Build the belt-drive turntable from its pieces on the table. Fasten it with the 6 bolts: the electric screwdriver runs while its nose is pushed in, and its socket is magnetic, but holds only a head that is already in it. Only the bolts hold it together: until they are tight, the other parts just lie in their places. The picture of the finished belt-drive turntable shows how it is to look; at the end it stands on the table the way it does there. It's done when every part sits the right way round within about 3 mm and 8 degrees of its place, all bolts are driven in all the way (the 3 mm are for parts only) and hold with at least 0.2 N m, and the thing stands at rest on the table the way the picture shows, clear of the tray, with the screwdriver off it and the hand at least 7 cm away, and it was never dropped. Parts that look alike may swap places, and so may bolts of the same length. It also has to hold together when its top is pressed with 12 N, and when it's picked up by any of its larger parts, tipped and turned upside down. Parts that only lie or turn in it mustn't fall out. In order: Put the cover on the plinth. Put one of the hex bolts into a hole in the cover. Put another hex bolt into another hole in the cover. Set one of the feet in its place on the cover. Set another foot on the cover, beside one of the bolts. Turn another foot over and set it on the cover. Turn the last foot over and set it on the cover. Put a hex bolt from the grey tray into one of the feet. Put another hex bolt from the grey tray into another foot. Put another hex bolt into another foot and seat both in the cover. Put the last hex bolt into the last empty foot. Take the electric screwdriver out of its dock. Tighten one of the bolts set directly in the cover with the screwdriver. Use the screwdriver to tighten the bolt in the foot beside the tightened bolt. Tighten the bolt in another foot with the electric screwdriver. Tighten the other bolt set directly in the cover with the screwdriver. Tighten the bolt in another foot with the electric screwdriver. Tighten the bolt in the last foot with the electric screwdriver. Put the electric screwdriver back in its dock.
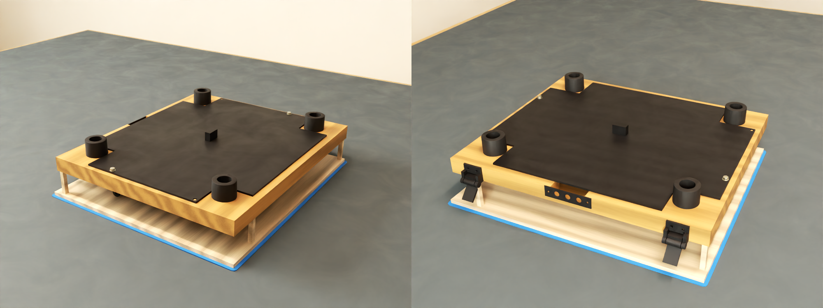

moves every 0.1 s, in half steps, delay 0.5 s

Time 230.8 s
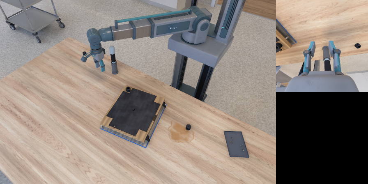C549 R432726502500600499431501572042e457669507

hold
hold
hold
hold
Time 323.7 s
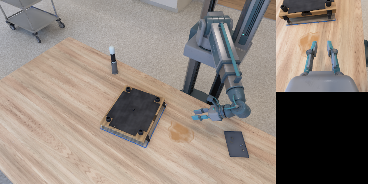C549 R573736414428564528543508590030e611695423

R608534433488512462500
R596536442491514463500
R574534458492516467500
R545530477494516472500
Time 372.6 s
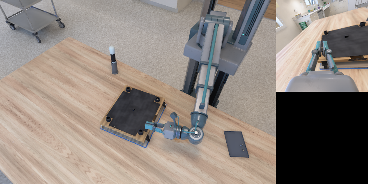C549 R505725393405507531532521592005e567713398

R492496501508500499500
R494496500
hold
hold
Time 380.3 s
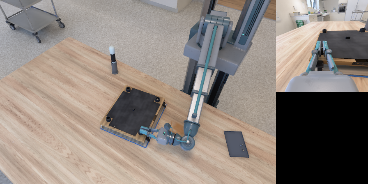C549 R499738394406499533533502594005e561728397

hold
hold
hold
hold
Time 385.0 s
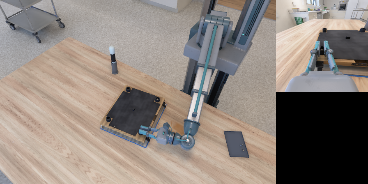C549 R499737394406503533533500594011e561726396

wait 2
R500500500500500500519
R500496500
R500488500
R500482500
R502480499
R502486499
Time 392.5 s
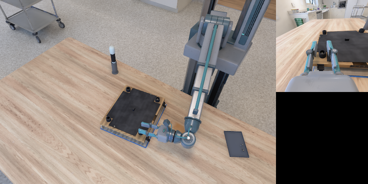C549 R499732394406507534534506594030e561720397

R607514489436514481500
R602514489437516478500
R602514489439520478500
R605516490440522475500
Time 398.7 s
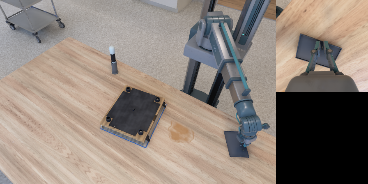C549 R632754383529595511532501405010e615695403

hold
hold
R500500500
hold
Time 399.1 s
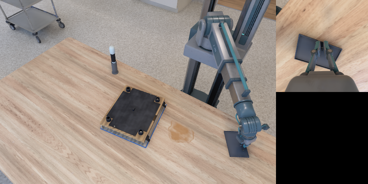C549 R632755382529595511532501405010e615696402

hold
hold
hold
hold
R500502500
hold
R499504498
R500504500
R500500500
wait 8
R498500501
R498498501
hold
hold
R500502500
hold
hold
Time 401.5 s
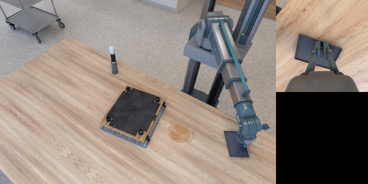C549 R632755382529595511532501405010e615696402

hold
hold
hold
hold
hold
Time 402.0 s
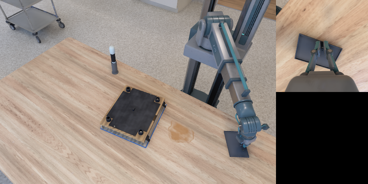C549 R632755383529595511532501405010e615696403

hold
R500500500500500500490
hold
hold
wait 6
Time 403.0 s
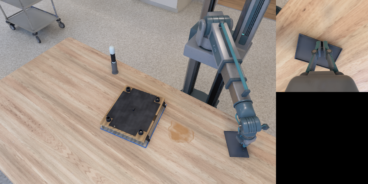C549 R632755383529595511532501405006e615696403

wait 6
R500494500
R496476499500502494500
R482462502500508489500
R446460509502518482500
R412468515503528480500
R386478520504532477500
R377482523504534475500
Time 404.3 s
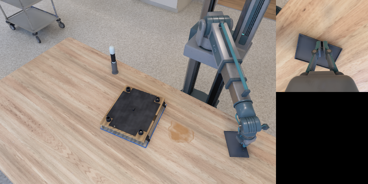C549 R632755383529595511532501405006e615696403

R374484522504534475500
R374482522502534476500
R376482522502534476500
R377480523501534474500
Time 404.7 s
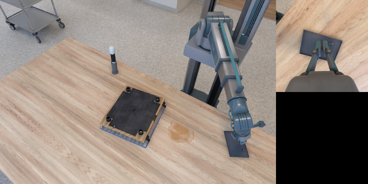C549 R624749384538592509524499403006e604692405

R377480525499534475500
R376480528499534473500
R374484529497534474500
R374486529497534474500
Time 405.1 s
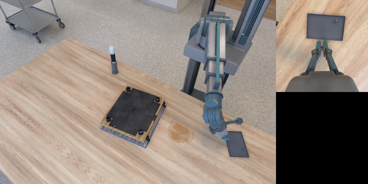C549 R602746388552585501503499400006e579693412

R375486524495532474500
R375484520493532475500
R376484517491530476500
R375482518491528476500
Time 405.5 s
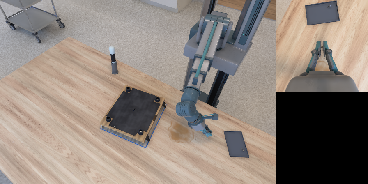C549 R581742392564576489482500402006e556694422

R371480521489528476500
R368480522487528477500
R370482524487526477500
R371482521486524478500
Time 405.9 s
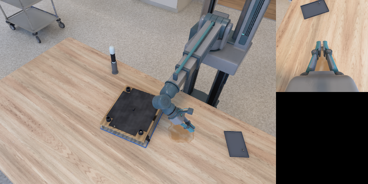C549 R559740396572564473463502407006e534697432

R372484523486522478500
R373482525484522480500
R375482524484522480500
R377480523482520481500
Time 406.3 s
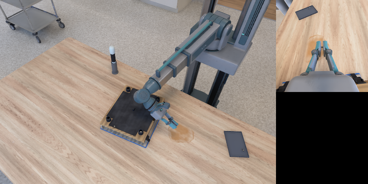C549 R537736400574551457448503415006e513701442

R378478521481518482500
R376478522481518482500
R375484524481516482500
R374488527479516484500
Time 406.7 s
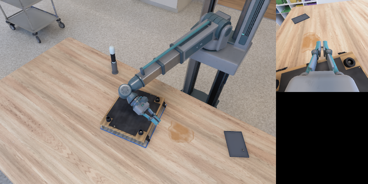C549 R514733404573537442437504422006e493706452

R374488527477514485500
R376486528478514487500
R382484526480512486500
R394486524481510490500
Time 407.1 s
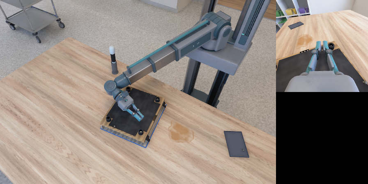C549 R493729408569522431429503430006e475710460

R413488519484508491500
R436492512489506493500
R460494508
R476496504495502498500
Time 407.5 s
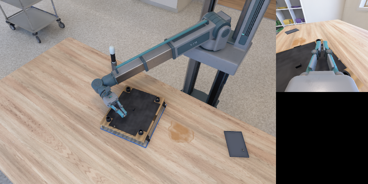C549 R471727412564506423423502436006e457716467

R484498504
R488500502
R492500501
hold
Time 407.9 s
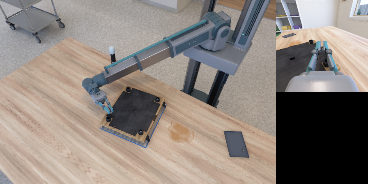C549 R455725416560495420420500440006e444720471

hold
hold
hold
hold
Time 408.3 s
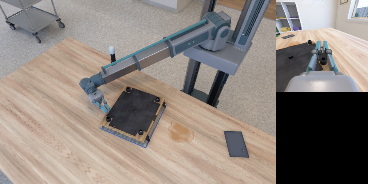C549 R451724416559492420419500441006e440721472

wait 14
R500502500
R498516501
R498532501
R496546501
R496550501
R498544501
R499534498500500500500
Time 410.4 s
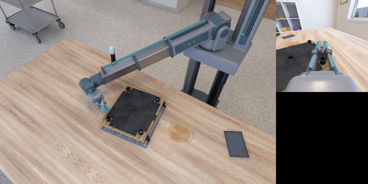C549 R450724416559492420419500441006e440721472

R499522498
hold
R500502500
hold
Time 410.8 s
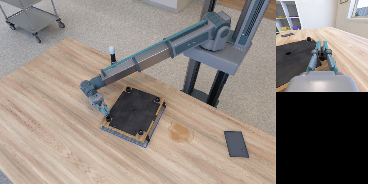C549 R450731416559492420419500441005e439727472

hold
hold
hold
hold
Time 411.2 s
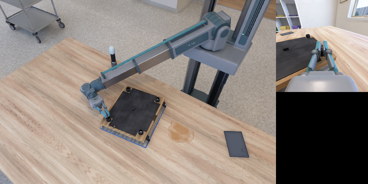C549 R450736416559492420419500441005e439731471

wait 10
R502502499
R502504499
R502508499
R501510497
hold
R499506498
R500506500
R500506500
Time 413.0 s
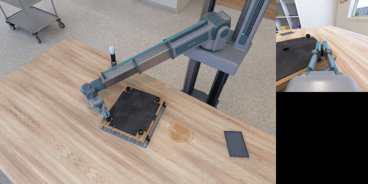C549 R450736416559492420419500441005e439731471

hold
R500502500
R500504500
hold
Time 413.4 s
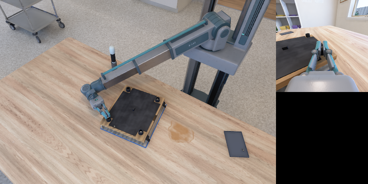C549 R450737416559492420419500441005e439733471

R500500500
hold
hold
hold
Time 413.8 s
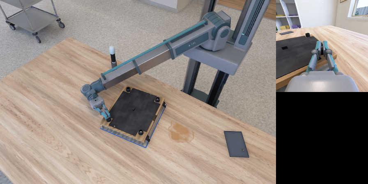C549 R450738416559492420419500441005e439733471

hold
hold
hold
hold
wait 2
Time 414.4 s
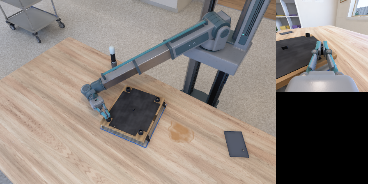C549 R450738416559492420419500441005e439733471

hold
hold
hold
R500498500498500501500
R500498500496500499500
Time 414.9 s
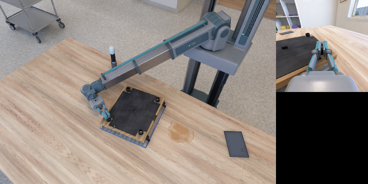C549 R450738416559492420419500441005e439733471

R500498500
hold
hold
hold
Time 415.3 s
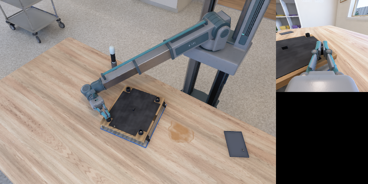C549 R450738416559492420419500441005e439733471

hold
hold
hold
hold
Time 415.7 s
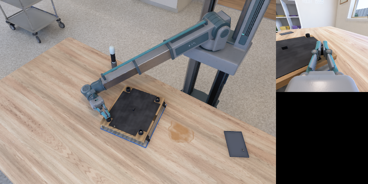C549 R450737416559490420419499441005e439734471

hold
hold
hold
hold
R500500500504500499500
R500500500508500497500
R500500500508500497500
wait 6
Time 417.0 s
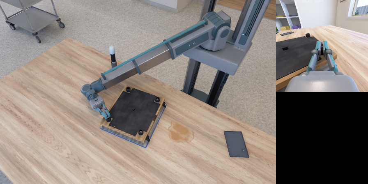C549 R450737416559492419419502441005e439733471

hold
hold
hold
hold
R500500500500500500514
R500500500500500500505
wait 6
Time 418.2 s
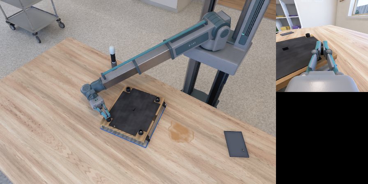C549 R450737416559493419419502441010e439733471

hold
hold
hold
hold
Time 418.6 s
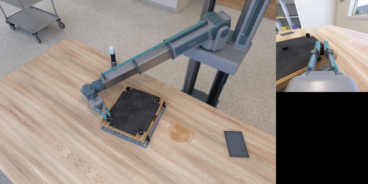C549 R450737416559493419419502441011e439733471

R500500500500500500519
R500494500
R501486502
R501480502
R500482500
R499486498
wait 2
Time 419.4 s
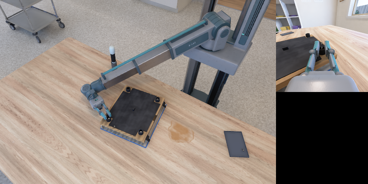C549 R450737416559493419419502441024e439732471

hold
hold
hold
hold
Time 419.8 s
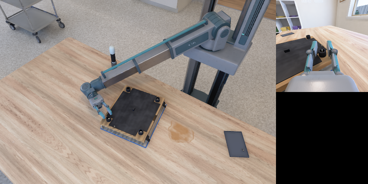C549 R450734416559493419419502441030e440730471

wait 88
R502500499502500499470
R505504496505500502500
R509510490509500507500
R510514488512500509500
R509514488512500509500
R505508492508500505500
hold
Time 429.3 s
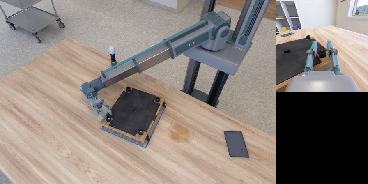C549 R450734416559493419419502441030e440729471

hold
hold
hold
hold
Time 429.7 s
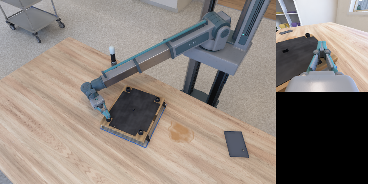C549 R452736414559500419419503441000e441727470

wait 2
R500502500
hold
R500504500
R500504500
R500504500
R498504501
